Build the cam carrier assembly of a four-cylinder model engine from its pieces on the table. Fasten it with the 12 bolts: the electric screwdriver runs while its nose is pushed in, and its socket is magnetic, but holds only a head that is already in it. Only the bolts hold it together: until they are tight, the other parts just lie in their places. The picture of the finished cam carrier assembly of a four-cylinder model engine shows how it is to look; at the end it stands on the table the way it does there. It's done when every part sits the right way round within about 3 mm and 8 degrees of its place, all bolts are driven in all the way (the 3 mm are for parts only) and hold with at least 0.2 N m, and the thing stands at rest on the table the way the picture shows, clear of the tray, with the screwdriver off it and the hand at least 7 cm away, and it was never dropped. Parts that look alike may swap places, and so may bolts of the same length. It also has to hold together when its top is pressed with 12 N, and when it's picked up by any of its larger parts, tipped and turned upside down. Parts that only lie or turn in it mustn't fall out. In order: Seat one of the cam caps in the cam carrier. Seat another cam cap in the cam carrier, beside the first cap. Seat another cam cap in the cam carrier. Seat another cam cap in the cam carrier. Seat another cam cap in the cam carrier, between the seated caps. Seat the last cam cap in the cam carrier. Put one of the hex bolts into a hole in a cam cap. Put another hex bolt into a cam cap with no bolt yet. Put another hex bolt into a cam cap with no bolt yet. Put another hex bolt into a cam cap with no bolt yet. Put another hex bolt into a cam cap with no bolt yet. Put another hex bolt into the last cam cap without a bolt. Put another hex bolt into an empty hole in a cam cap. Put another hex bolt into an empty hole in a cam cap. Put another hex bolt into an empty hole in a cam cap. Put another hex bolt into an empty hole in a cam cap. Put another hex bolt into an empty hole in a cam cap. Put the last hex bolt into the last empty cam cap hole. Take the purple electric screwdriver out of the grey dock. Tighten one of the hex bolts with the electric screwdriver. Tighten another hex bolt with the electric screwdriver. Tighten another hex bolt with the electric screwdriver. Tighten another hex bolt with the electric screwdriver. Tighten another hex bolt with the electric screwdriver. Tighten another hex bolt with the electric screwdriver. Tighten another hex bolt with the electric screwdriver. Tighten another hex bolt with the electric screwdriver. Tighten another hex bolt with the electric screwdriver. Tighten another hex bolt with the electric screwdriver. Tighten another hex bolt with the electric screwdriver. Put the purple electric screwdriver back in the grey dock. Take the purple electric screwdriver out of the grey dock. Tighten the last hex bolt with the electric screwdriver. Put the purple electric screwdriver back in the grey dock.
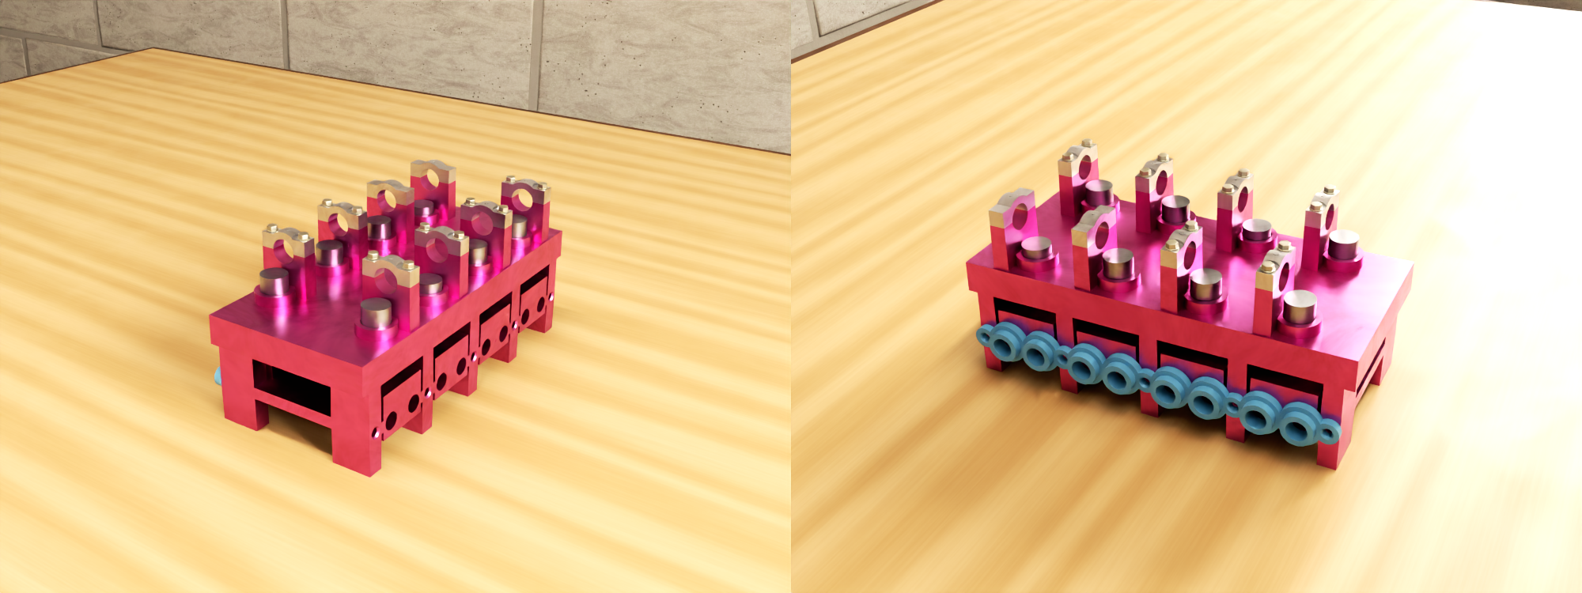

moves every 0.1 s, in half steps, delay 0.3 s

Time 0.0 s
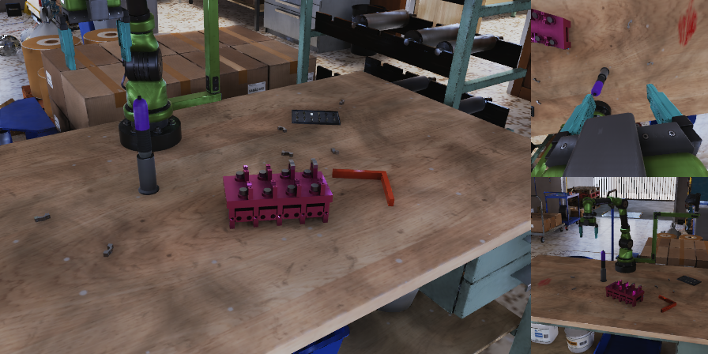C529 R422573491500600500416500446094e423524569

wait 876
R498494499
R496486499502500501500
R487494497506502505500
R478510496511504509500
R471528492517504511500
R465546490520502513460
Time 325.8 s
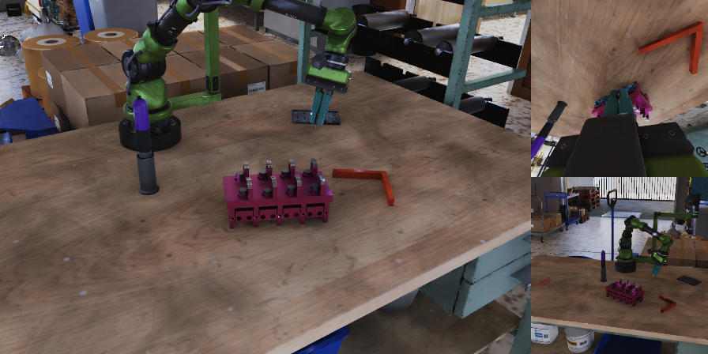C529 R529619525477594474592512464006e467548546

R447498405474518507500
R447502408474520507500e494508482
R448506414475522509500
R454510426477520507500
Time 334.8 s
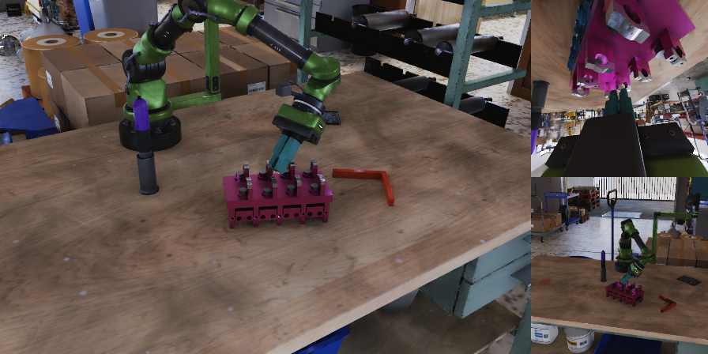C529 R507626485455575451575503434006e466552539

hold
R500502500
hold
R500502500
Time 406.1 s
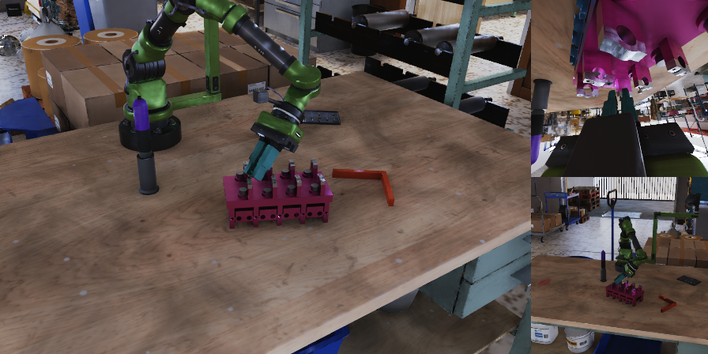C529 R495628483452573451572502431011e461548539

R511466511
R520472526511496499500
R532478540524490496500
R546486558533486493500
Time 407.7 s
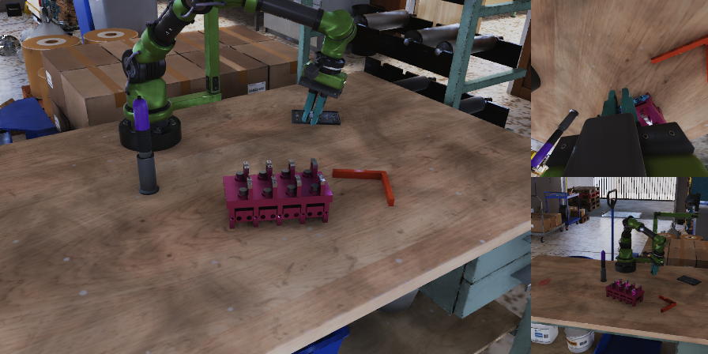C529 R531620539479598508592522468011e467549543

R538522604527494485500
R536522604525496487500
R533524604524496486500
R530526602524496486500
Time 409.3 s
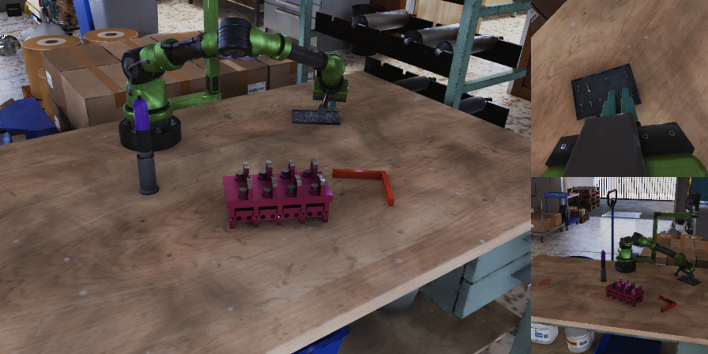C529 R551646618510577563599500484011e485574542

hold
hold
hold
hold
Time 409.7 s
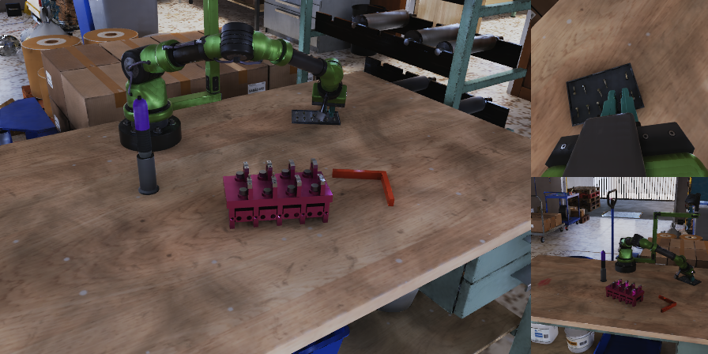C529 R551649618510577563599500484011e485576543

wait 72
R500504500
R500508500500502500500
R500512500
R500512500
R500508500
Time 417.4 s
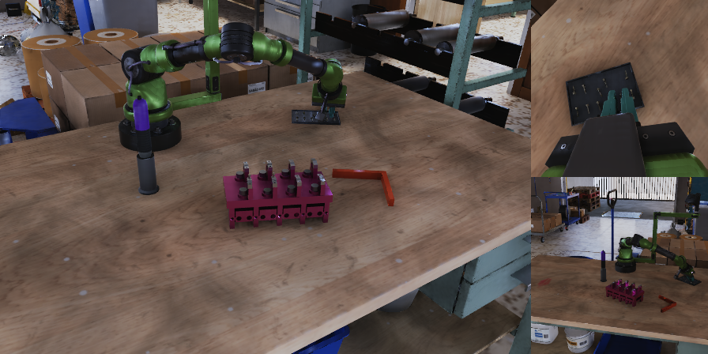C529 R551650618510577563599500484011e486576543

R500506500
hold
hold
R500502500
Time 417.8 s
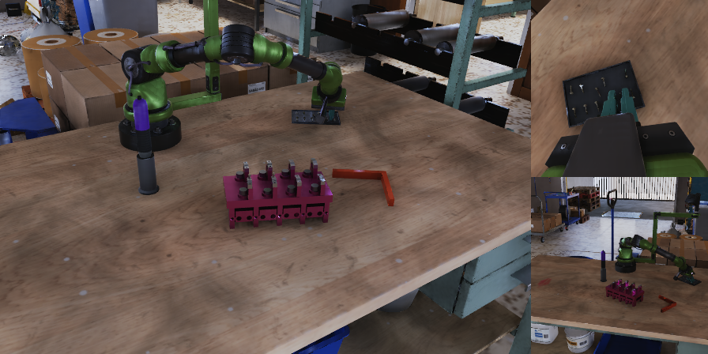C529 R551652618511577563599500483011e486577543

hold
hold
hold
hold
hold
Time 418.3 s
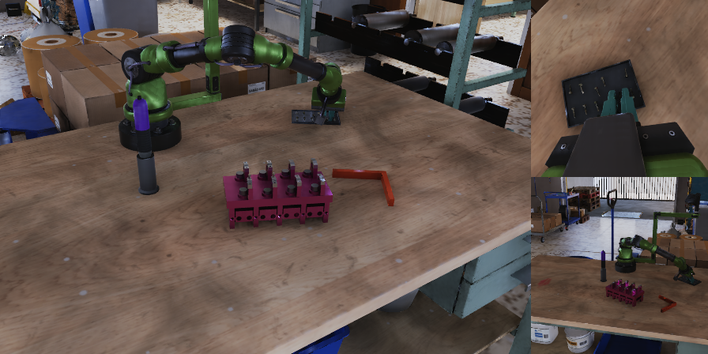C529 R551652618511577563599500483011e486577543

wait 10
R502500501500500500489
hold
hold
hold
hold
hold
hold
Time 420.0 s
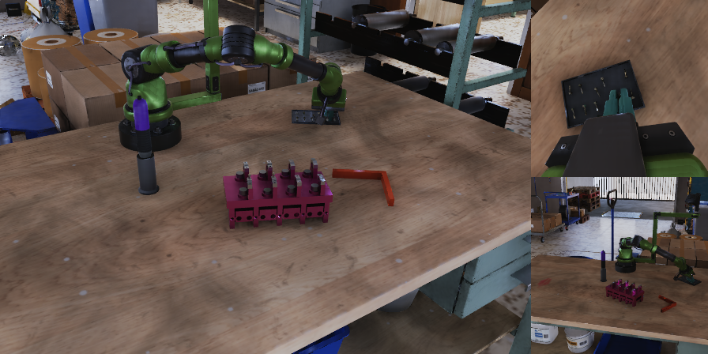C529 R552652618511577563599500483006e486577543

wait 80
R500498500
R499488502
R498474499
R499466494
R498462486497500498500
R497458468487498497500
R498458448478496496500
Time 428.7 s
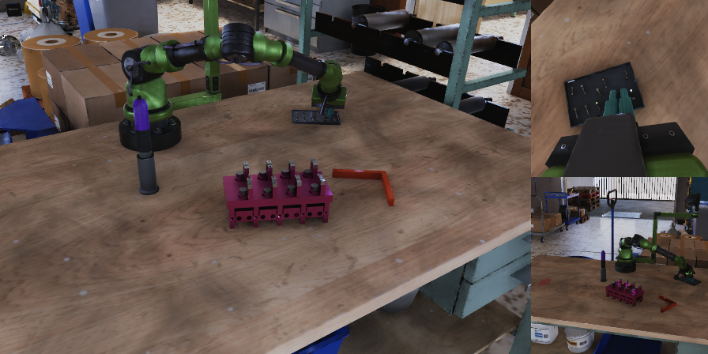C529 R552648618511577563599500483006e485574543

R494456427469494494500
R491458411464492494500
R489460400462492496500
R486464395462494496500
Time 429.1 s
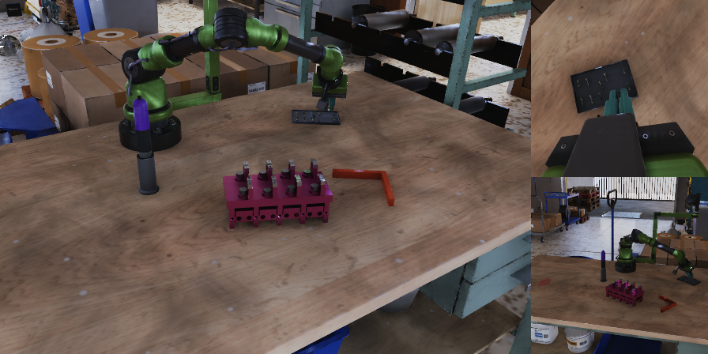C529 R551639609512583554599495485006e479563543

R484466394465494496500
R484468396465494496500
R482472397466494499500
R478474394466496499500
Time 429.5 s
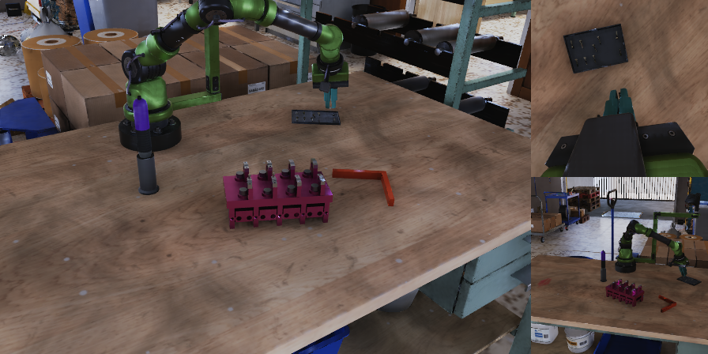C529 R548631588514594530599488493006e470551545

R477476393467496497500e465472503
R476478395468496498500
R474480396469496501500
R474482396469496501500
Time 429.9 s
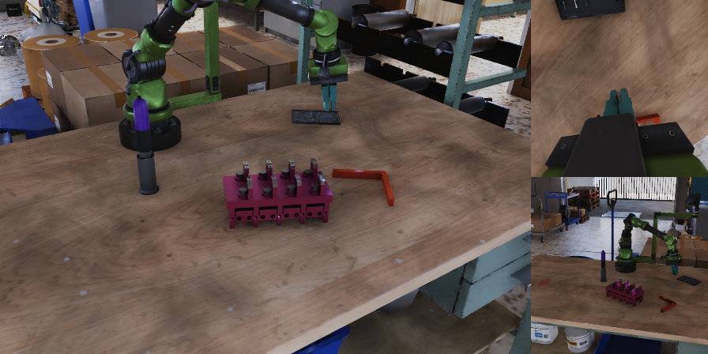C529 R544624565515599506599484500006e462543547

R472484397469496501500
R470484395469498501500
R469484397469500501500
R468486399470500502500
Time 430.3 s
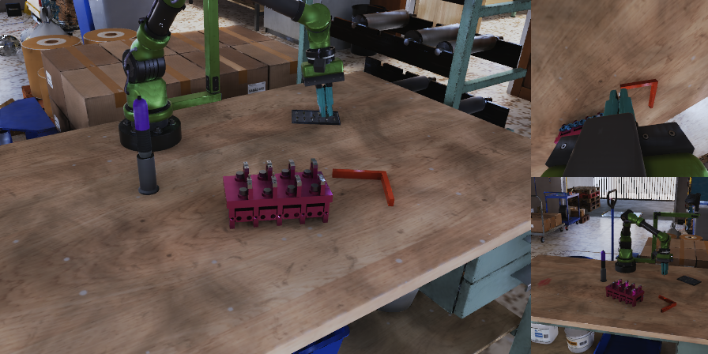C529 R539620542516597484599485507006e455539548

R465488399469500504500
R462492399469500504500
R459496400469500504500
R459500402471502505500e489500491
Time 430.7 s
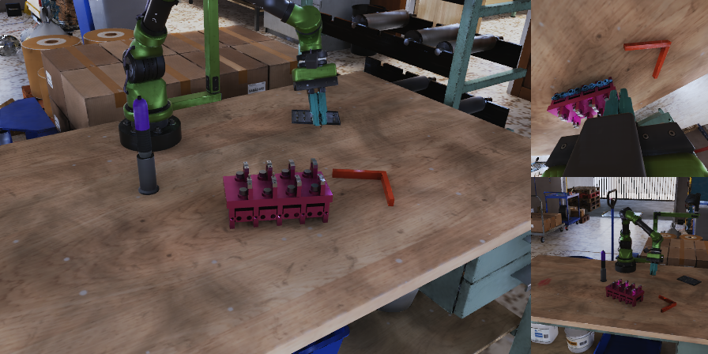C529 R532617519515591462599488511006e451536550

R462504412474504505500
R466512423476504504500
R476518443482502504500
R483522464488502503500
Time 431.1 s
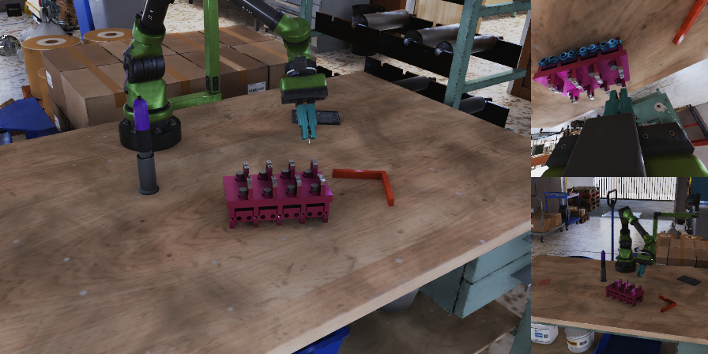C529 R523616498512581443599494512006e449536548

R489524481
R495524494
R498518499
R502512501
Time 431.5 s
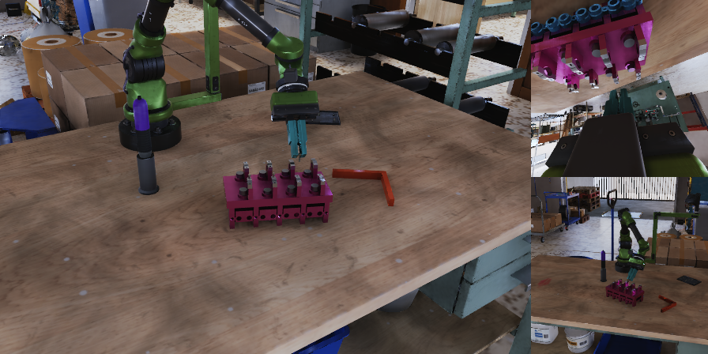C529 R518621487509574433599498510006e451538546

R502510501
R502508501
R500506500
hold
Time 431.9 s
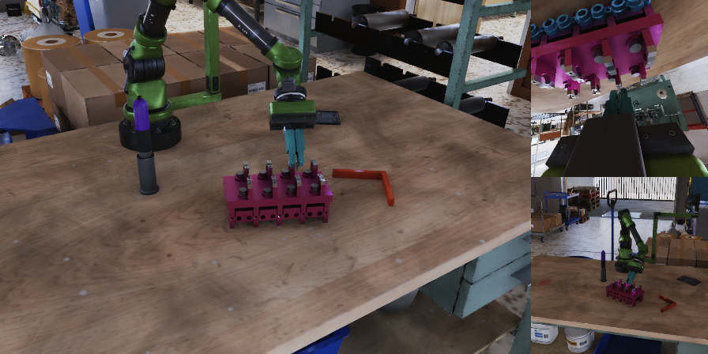C529 R518624486508574433599498510006e452539545

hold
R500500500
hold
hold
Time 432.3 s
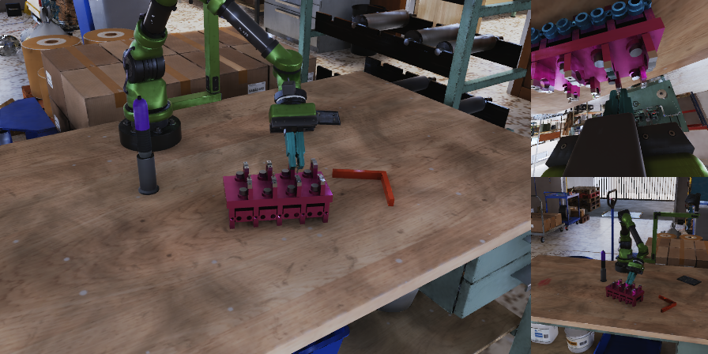C529 R518625486508574433599498510006e452539545

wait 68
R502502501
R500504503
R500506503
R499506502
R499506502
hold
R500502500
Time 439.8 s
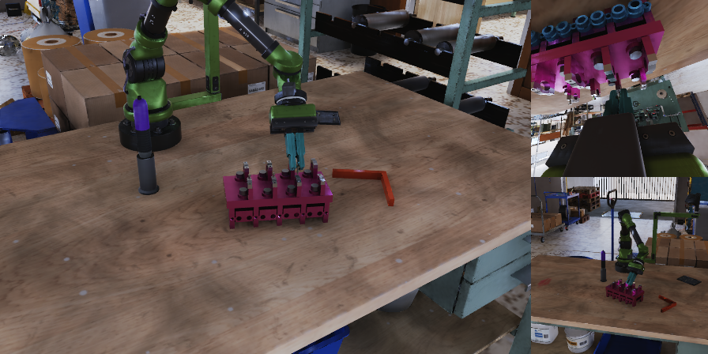C529 R518626487509574433599498510006e453539545

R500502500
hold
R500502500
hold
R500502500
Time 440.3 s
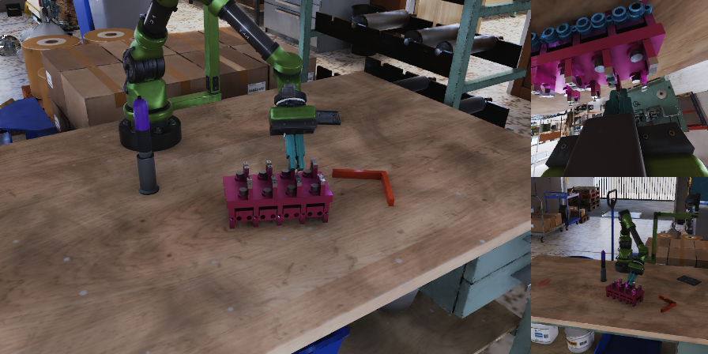C529 R518627487509574433599498510006e453539545

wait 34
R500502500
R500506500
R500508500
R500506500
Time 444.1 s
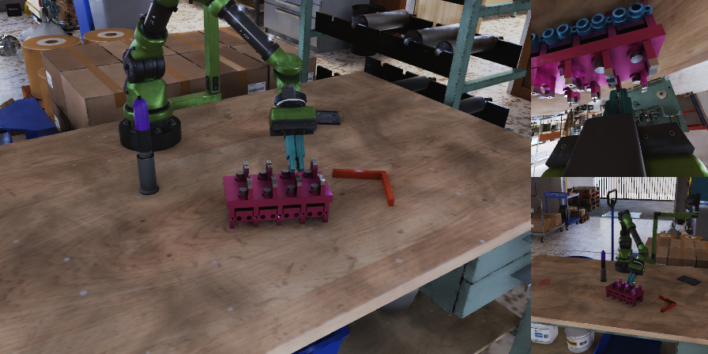C529 R518628487508574433599498510006e453540545

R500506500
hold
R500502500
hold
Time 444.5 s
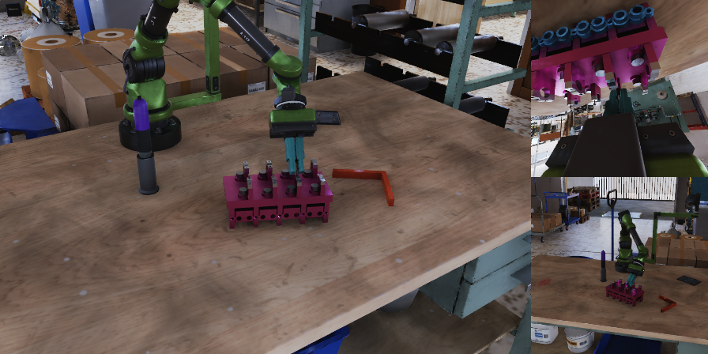C529 R518629487508574433599498510006e454540544

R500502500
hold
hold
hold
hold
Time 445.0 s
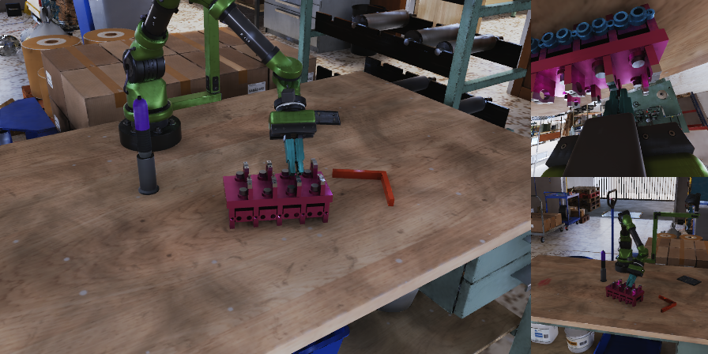C529 R518629487508574433599498510006e454540544

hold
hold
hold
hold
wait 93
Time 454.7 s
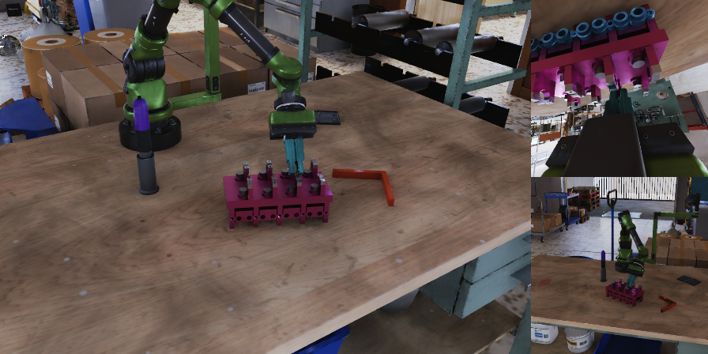C529 R518629487508574433599498510006e454540544

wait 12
R500500500500500500514
R500500500500500500505
hold
hold
hold
hold
R500498500
R500490500
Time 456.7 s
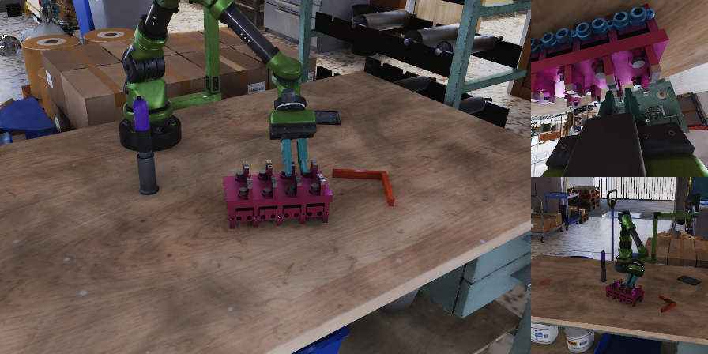C529 R518629487508574433599498510011e454540544

R500478500
R500466500
R500458503
R504460508503500500500
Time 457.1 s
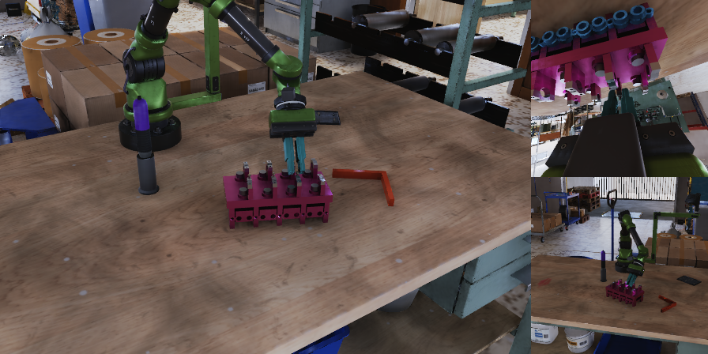C529 R518627487509574433599498510011e453539545

R509468517506500499500
R520474533511500499500
R528480552521500499503
R537486572530500498500
